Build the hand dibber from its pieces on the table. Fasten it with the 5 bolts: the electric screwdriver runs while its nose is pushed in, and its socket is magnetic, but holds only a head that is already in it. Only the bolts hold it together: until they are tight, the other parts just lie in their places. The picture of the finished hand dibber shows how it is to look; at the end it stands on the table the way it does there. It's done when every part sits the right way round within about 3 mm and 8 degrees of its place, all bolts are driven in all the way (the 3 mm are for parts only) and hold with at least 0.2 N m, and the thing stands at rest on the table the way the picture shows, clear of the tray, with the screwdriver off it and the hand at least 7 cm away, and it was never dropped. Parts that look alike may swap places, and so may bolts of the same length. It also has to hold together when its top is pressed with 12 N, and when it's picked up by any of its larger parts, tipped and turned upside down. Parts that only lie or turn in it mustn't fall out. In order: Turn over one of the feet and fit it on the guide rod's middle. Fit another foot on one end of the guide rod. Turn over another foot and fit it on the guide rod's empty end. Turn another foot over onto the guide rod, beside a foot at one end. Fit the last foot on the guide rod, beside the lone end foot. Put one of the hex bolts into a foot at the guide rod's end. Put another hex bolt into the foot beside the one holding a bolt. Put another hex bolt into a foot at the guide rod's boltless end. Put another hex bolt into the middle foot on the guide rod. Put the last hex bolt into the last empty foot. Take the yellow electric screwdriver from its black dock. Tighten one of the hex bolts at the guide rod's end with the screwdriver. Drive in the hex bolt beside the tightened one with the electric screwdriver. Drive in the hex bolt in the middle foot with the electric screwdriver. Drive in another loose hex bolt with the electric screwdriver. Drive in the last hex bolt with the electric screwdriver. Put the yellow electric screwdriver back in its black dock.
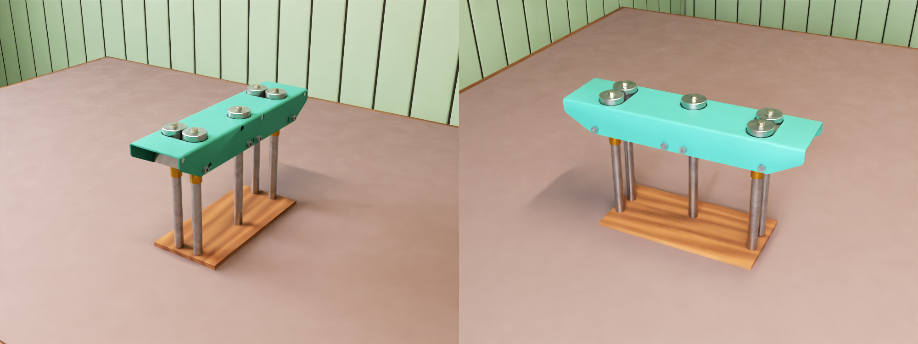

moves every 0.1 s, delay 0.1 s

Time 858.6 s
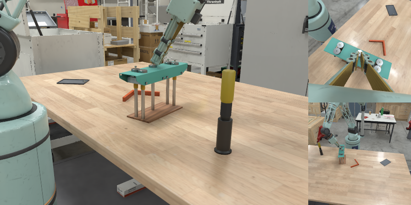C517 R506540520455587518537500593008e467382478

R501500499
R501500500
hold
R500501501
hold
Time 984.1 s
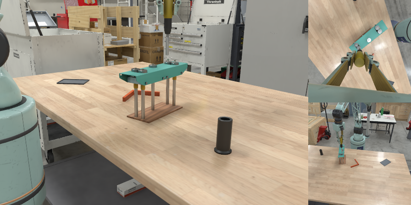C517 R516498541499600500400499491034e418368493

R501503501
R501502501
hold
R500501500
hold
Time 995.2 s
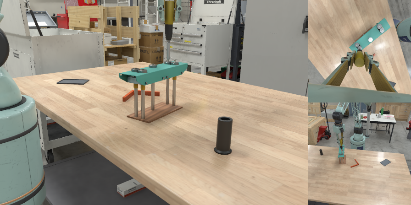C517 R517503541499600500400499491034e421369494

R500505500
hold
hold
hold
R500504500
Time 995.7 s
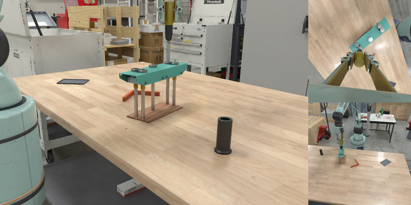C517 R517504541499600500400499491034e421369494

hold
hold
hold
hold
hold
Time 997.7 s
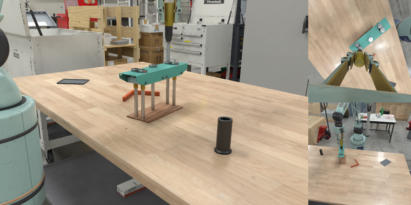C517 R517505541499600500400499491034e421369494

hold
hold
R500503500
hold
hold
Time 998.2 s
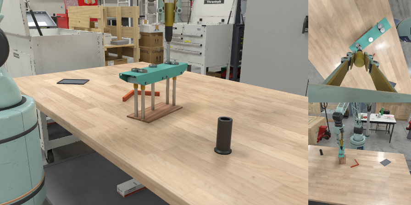C517 R517505541499600500400499491034e421369494

R500503500
R500504500
hold
hold
hold
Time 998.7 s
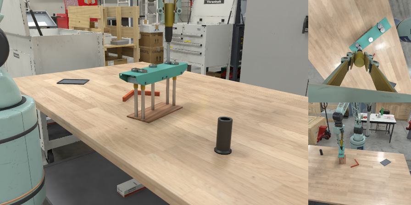C517 R517505541499600500400499491034e421369495

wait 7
R500498500
R500490500
R504486497
R509485493
R512490491
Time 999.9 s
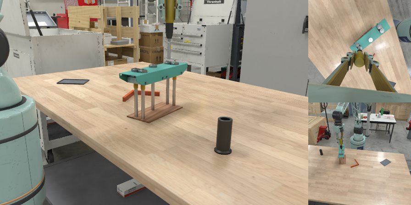C517 R518501540500600500400500491034e420369494

R511495491
R509498493
R506499495
R504499497
R503500498
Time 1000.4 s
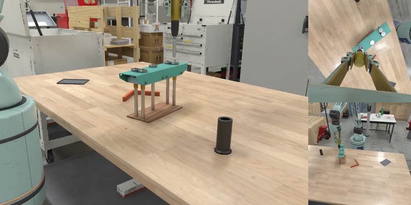C517 R522499537499600500400499492034e423369493

R502500499
R501501499
hold
hold
hold
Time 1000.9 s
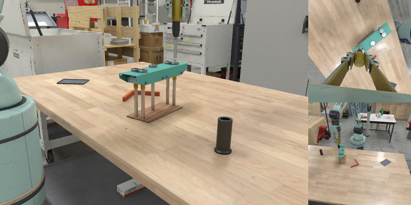C517 R523500536500600500400500491034e423370493

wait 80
R500500501
R499501501
R499502501
R500502500
R500503500
R500503500
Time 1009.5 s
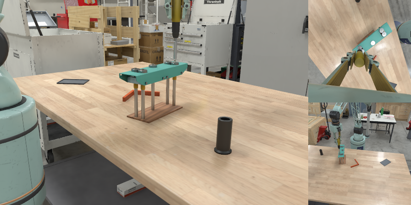C517 R523501536500600500400500491034e424370493

R500503500
R500503500
R499505500
R500506500
R500506500
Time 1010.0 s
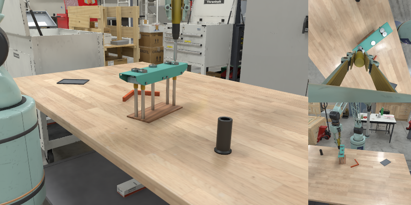C517 R523502536500600500400500492034e424370493

hold
R500504501
hold
hold
hold
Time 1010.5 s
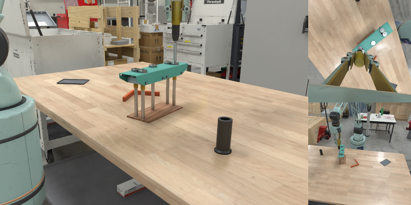C517 R523503537500600500400500491034e425370494

R500504500
hold
hold
hold
hold
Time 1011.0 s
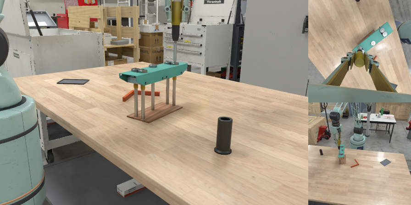C517 R523504536500600500400500491034e425370494

hold
hold
R500504500
hold
hold
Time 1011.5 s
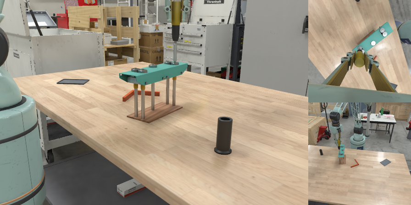C517 R523504536500600500400500491034e425370494

hold
hold
hold
hold
R500504500
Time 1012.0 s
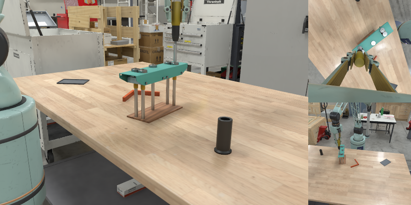C517 R523504536500600500400500491034e425370494

hold
hold
hold
hold
hold
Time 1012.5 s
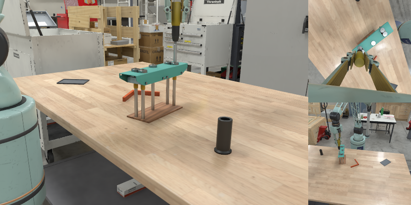C517 R523504536500600500400500491034e425370494

R500504500
hold
hold
hold
hold
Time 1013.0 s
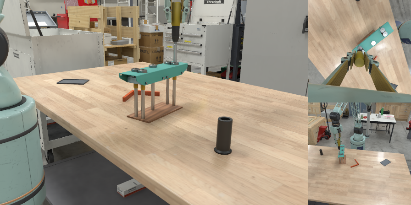C517 R523504536500600500400500491034e425370494

hold
R500504500
hold
hold
hold
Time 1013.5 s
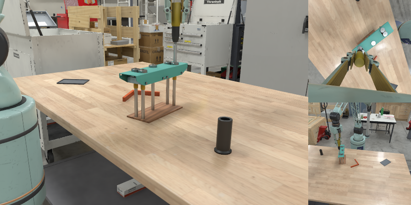C517 R523505536500600500400500491034e425370494

hold
hold
R500504501
hold
hold
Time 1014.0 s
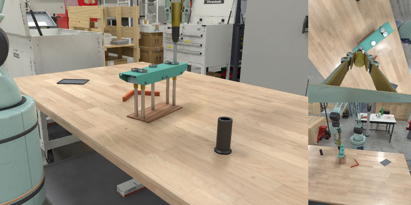C517 R523505536500600500400500491034e425370494

R500503500
hold
hold
hold
hold
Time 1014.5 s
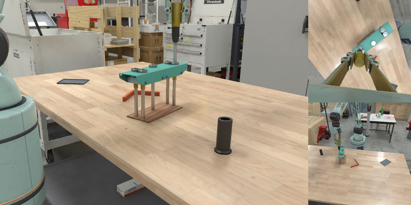C517 R523505536500600500400500491034e425370494

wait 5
R500497500
R500488500
R502481491
R506477479
R511483464
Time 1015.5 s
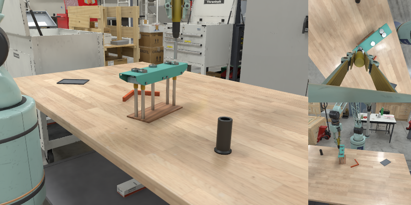C517 R523499534500600500400500491034e423370493

R515494453
R516503446
R515506446
R515508447
R515510447
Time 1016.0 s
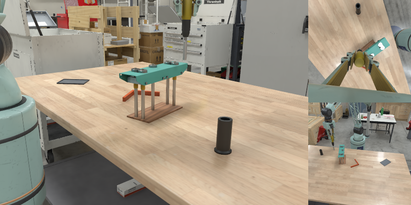C517 R531498509499600502400499491034e424369484

R516512447
R515513447
R515514447
R515514448
R516515449
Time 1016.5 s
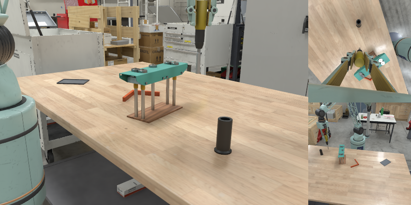C517 R538505480499600502400499491034e431371475

R516516449
R515517449
R515517449
R515517451
R514519454
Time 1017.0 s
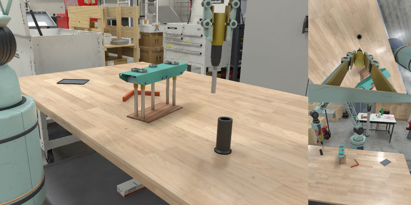C517 R546514453499600502400499492034e441375466

R511517463
R508513474
R504509485
R502507491
R501504496
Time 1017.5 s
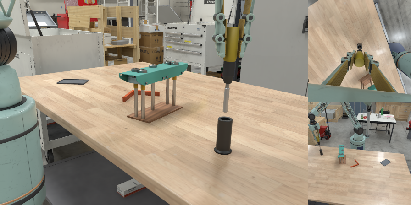C517 R550522438499600501400499492034e449379458

hold
hold
hold
hold
hold
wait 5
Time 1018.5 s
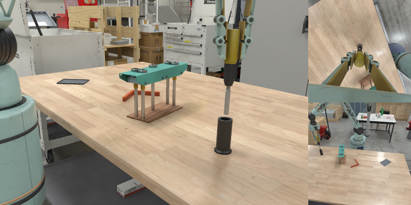C517 R550523438500600500400500491034e449379458

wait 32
R500500500
R500507500
R499515499
R499521499
R499524500
R500526501
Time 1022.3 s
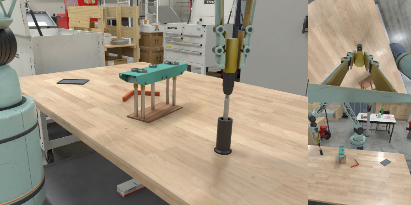C517 R550530437500600500400500491034e452381457

R500525501
R500521500
R500518500
R500512500
R500507500
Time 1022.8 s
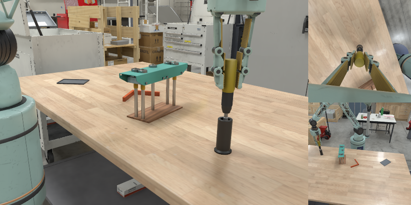C517 R550542438499600500400499492034e458385456

R499504500
R499504500
R500502499
R501501499
R500500500
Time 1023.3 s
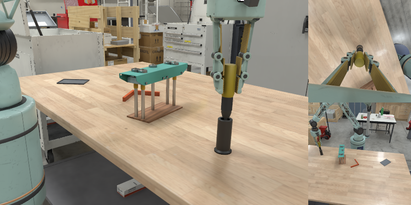C517 R550544437500600500400500491034e460385456

hold
hold
hold
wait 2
R500501500
R500502500
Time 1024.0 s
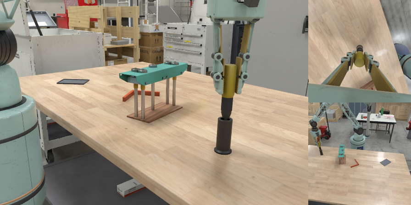C517 R550545437500600500400500492034e460386455

R500503500
R500503500
R500503500
R500503500
R500502500
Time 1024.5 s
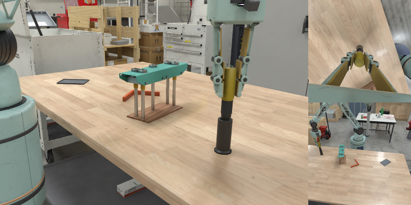C517 R550547437500600500400500492034e461386455

R500502500
R500502500
R500503500
R500503500
R500499500500500500500
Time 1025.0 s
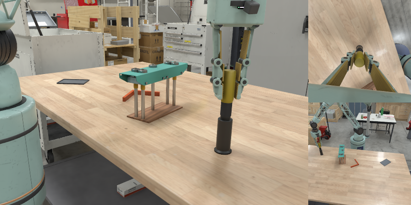C517 R550548438499600500400499492034e462387455

hold
hold
hold
hold
hold
hold
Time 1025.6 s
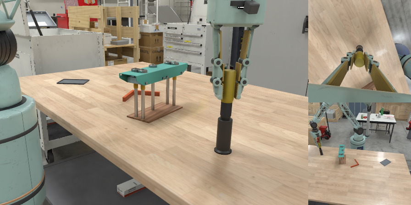C517 R550548438499600500400499492034e462387455

R500500500500500499520
hold
hold
hold
hold
hold
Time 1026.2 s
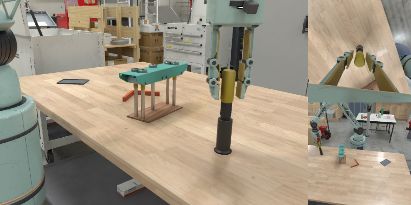C517 R550548437500600500400500492055e462387455

R500497499
R500490499
R500480500
R500470501
R500464500
R500461500
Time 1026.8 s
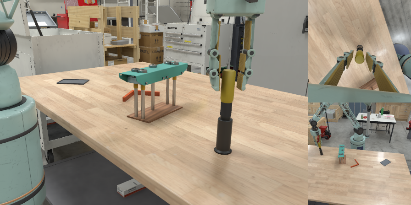C517 R550540437500600500400500492054e457384456

R500462500500500501500
R500464500
R500469500
R500477500
R501484500
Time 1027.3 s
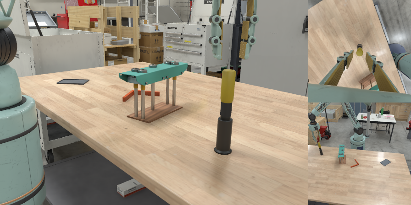C517 R550521437500600500400500492054e448379458

R500491500
R500495500
hold
hold
R500500500
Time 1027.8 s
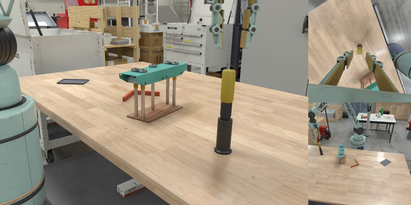C517 R550516437500600500400500492054e446378458

hold
hold
hold
hold
hold
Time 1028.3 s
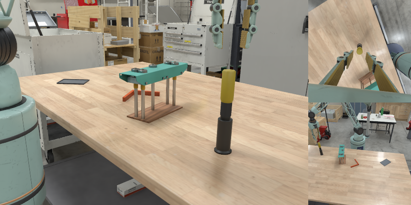C517 R550516437500600500400500492054e447378458

hold
hold
hold
hold
hold
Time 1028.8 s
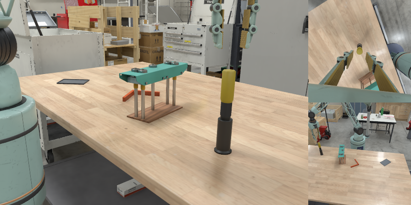C517 R550516437500600500400500492054e447378458

done
